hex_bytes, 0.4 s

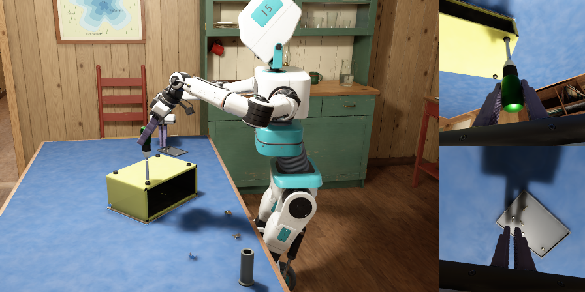R -296 787 2296, -1 100 -6, 99 0 -14, 9. L -267 506 1531, -54 84 9, -18 0 -98, 38. Base. Camera 829, 0 33 95, 100 -1 0

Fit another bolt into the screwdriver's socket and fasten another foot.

800800800800800800ED382D80183E800800800FEF800800800
